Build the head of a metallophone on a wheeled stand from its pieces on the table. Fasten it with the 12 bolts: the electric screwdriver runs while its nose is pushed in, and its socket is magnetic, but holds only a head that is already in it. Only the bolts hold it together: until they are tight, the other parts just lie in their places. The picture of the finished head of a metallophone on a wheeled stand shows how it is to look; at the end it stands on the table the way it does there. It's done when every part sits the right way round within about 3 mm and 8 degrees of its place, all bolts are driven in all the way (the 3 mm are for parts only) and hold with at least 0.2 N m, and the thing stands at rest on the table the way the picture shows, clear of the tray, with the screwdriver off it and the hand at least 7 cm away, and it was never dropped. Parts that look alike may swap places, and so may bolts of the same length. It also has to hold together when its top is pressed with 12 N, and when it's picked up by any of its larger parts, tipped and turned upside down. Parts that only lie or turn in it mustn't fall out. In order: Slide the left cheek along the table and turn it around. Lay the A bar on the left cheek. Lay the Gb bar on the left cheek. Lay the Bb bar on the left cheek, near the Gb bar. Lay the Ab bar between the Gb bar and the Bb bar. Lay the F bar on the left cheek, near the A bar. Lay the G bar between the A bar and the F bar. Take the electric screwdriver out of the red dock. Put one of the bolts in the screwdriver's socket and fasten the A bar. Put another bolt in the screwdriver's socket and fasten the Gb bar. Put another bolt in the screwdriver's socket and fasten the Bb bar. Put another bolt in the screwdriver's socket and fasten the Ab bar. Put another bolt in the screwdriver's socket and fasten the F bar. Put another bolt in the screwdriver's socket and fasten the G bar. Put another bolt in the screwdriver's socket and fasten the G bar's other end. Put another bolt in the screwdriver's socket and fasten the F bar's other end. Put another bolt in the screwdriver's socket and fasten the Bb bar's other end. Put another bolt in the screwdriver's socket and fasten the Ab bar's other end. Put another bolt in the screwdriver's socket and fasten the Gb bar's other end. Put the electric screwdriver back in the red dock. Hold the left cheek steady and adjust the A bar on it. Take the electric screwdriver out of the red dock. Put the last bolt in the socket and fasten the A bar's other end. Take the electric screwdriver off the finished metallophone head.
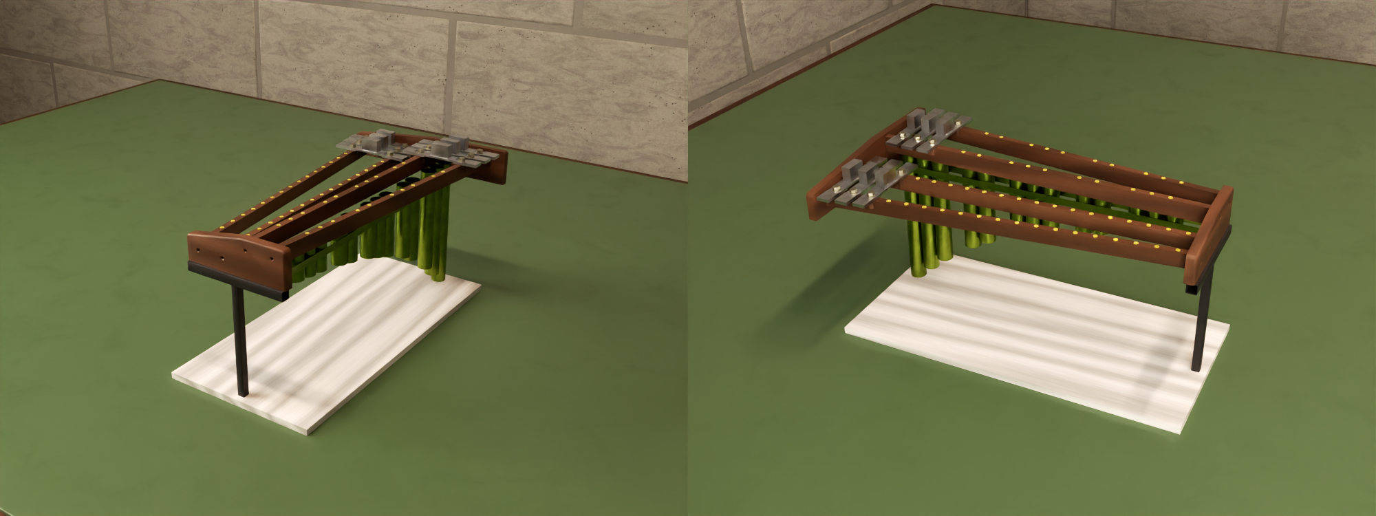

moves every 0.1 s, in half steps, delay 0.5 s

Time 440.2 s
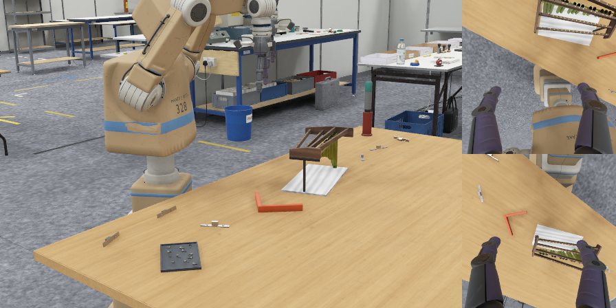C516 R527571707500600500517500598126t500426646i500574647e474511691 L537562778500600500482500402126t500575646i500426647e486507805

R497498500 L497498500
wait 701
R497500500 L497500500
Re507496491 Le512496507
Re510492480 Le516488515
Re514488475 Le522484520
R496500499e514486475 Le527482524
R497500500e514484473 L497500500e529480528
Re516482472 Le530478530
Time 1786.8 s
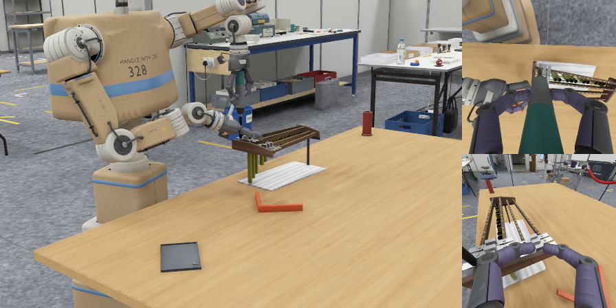C516 R524613708585541533537499407010t500486630i500513630e422602648 L510586729500600500559500580024t500522630i500482630e520509780

L512500520490500510500e494496554
L519502525483500515500e492506569
L524506528481500518500e488516577
L525508530480500520500
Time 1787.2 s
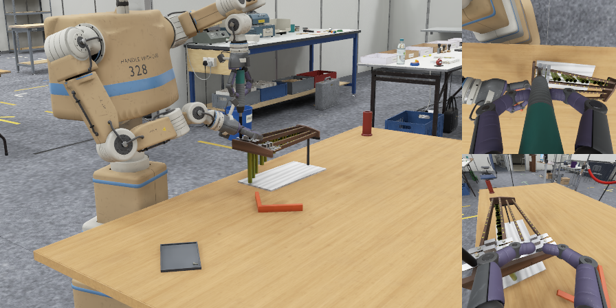C516 R524613708585541533537499407010t500486630i500513630e422602649 L510585730500600500559500580024t500522630i500481630e519506781

L524508528480500520500
L520508523484500518500
L515508519486500515500
L509502512
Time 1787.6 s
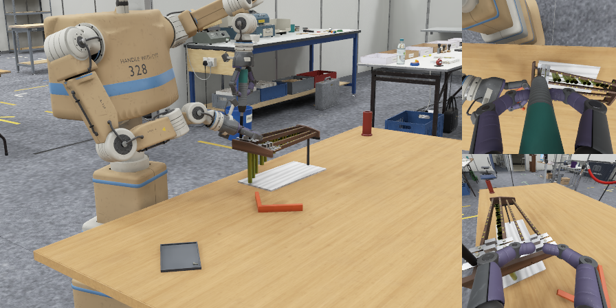C516 R524613708585541533537499407010t500486630i500513630e422602648 L513585733491599490559513580023t500522630i500481630e517507795

L502494504499500502500
L499484502
L500474503i500521487
L504466505
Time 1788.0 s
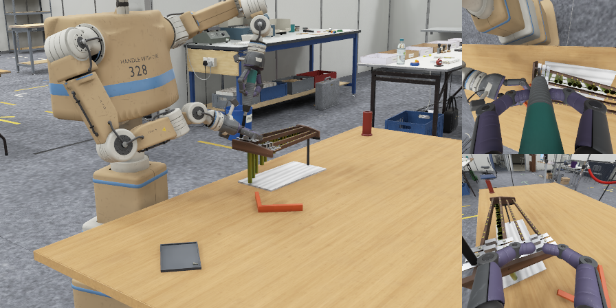C516 R524613708585542533537499407010t500486630i500513630e422602648 L519587739476594475555534576023t500522630i500481630e515514807

L504464505e492474497
L502474504
hold
hold
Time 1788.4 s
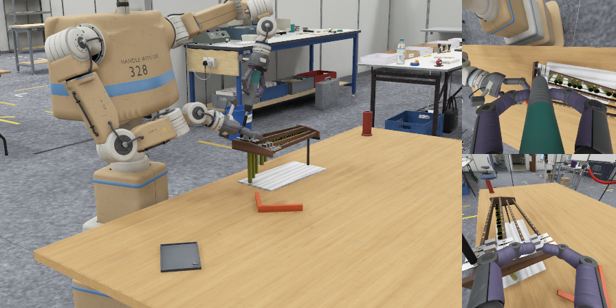C516 R524613708585541533537499407010t500486630i500513630e422602648 L519585740475593474555536576023t500522630i500482631e514513808

hold
hold
hold
hold
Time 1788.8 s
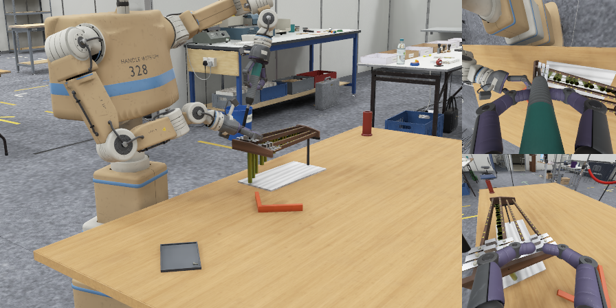C516 R524613708585541533537499407010t500486630i500513630e422602648 L521580741475593474555535576023t500522630i500482631e513510809

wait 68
Li500521487
hold
hold
R493496489496494495500 L502492494504504495500
R480490467486478479500 L516482479510510487500e505460451
R464484439474460462500 L530470465519518479500
R451480419466446453500 L537462455525522471500e494424397
R444478409460436451500 L537464455524524468500e482426393
R444476406454432454500 L535466464522520472500
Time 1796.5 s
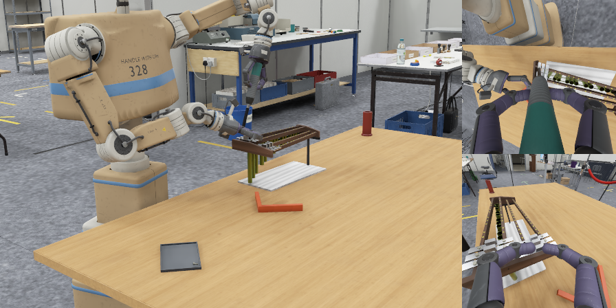C516 R524613708585541533537499407010t500486630i500513630e421602647 L521580741475594475555535576023t500522630i500482631e513509807

R445474407450434464500 L526474477516514479500
R447472411448438472500e512394383 L513484490507508488500
R447472411444440477500
R445470412443444486500 L498496503
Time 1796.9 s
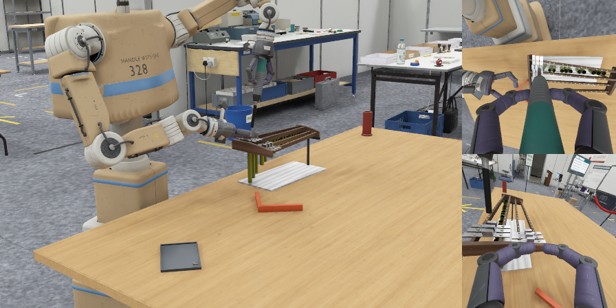C516 R517610696582527551558468425010t500486630i500513630e415598620 L528575734488599491569515571023t500522630i500482631e512495788

R443470413441450495500
R446468410439456501500
R447470411439464506500
R447470416442474513500
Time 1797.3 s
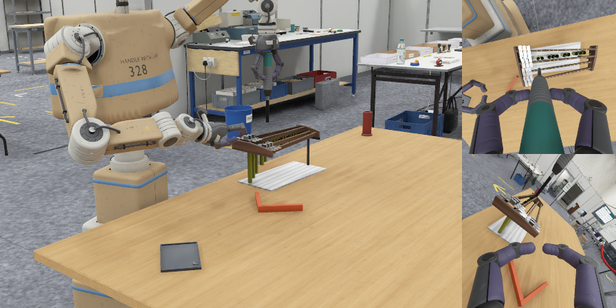C516 R505605677560533573569433473010t500486630i500513630e415577595 L533571730500600501576499565023t500522630i500482631e510490779

R445468417441482517500e531400489
R441468416440490522500e528390494
R442470417445498526500e523388500
R441472413448506528500e519390508 Le498504493
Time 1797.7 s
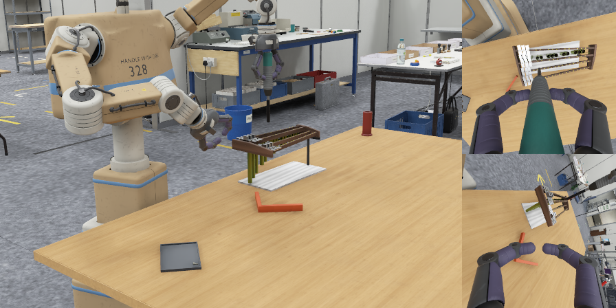C516 R494601658538561569567430525010t500486630i500513630e418556584 L533571730501600500576499565023t500522630i500482631e510490780

R445472414454512527500e515402514
R447470416459518527500 L497494500500500500500
R449476422465522526500
R458478437473522522500
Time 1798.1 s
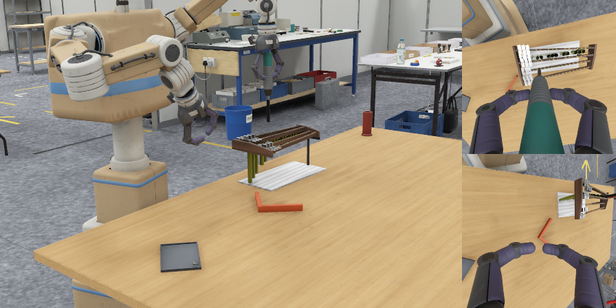C516 R482596639522588542569455557010t500486630i500513630e422535582 L533571730501600500576499565023t500522630i500482631e510491780

R469482456482516514500
R483490479491508508500
hold
hold
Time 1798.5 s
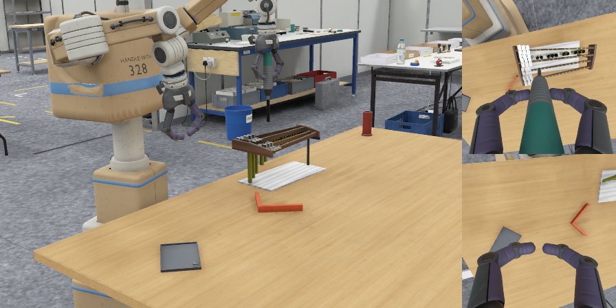C516 R469591619506599509582490556010t500486630i500513630e422517584 L533571730500600501576499565023t500522630i500482631e510490779

R499496502
hold
hold
hold
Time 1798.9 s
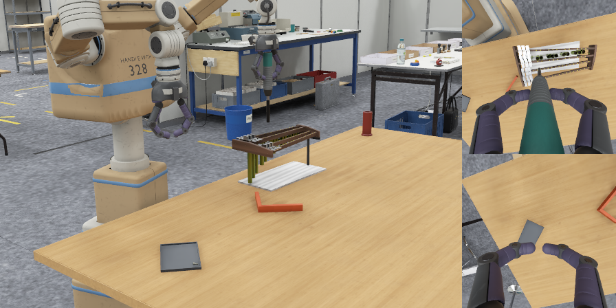C516 R465589612499600501586500551010t500486630i500513630e421510586 L533571730500600501576499565023t500522630i500482631e510490779

R499498502
hold
hold
hold
hold
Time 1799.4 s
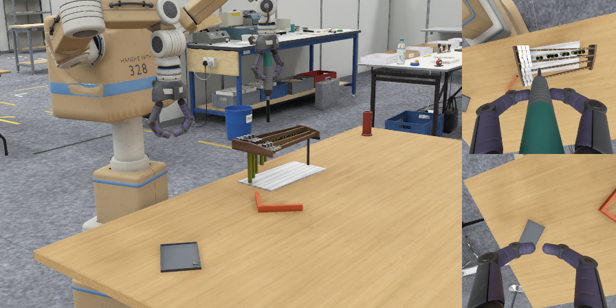C516 R465589612499600500586501551010t500486630i500513630e421510586 L533571730500600501576499565023t500522630i500482631e510490779

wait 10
B500500491
B500500475
B500500457
B500500445
B500500437
B500500437
B500500447
B500500461
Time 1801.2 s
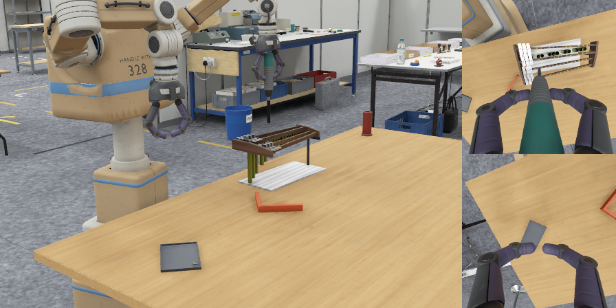C516 R460589610499600500589501546010t500486630i500513630e413510586 L534571725500600500579500561023t500522630i500482631e514490773

B500500478
B500501492
B500505500
B500511501
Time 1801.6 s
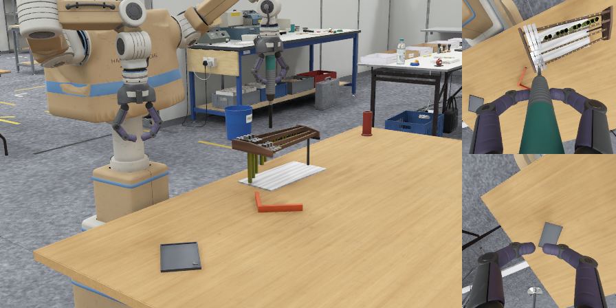C516 R441589604499600501595501530010t500486630i500513630e390510589 L533571704500600501589499546023t500522630i500482631e523490756

B500516501
L501496506 B500521500
B501526500
B501531500
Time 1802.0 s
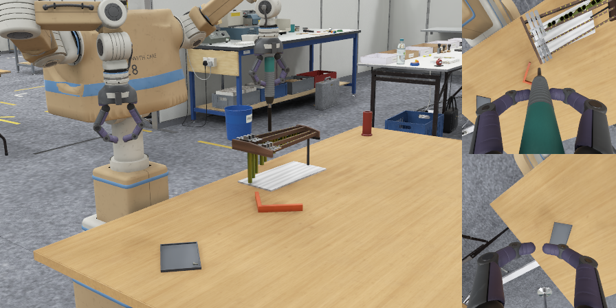C516 R435589603499600501597500525010t500486630i500513630e386510591 L533571698501600501591499541023t500522630i500482631e525490752

B500535501
B500541500
B501545500
B501548500
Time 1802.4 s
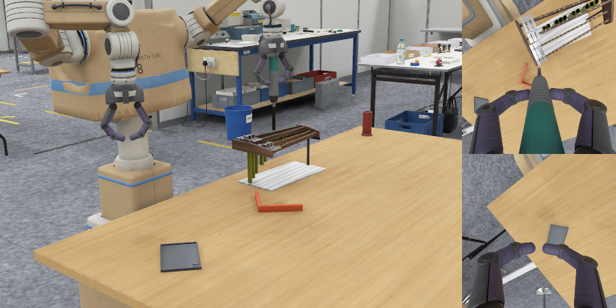C516 R441589610499600501597501525010t500486630i500513630e392510597 L538571704501600500591499541023t500522630i500482631e531490759

B501554500
B501558500
B501559500
B501564500
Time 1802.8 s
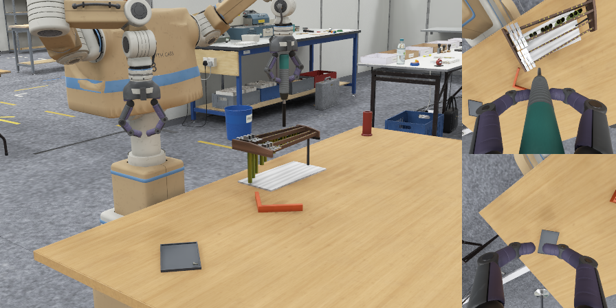C516 R450589621499600501597501525010t500486630i500513630e402510609 L548571715501600500591499541023t500522630i500482631e541490771

B501565500
B501567500
B501571500
B501572500
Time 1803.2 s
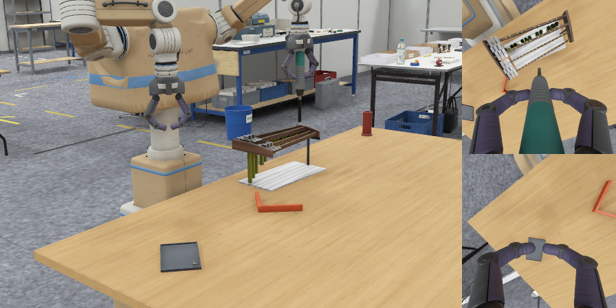C516 R465589638499600501597501525010t500486630i500513630e418510627 L563571732501600501591499541023t500522630i500482631e557490789

B501575500
B501575500
B501578500
B501576500
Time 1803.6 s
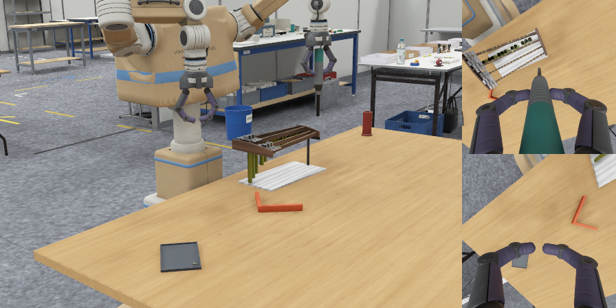C516 R484589659499600501597501525010t500486630i500513630e437510649 L581571753501600500591499541023t500522630i500482631e576490810

B501578500
B501577500
B502576500
B502575500
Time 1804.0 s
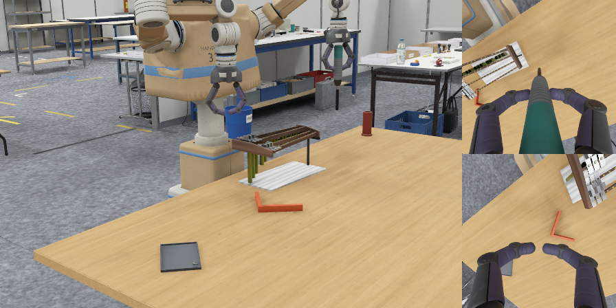C516 R505589683499600501597501525010t500486630i500513630e458510673 L602571777500600500591499541023t500522630i500482631e597490834

B501574500
B501575500
B501571500
B501569500
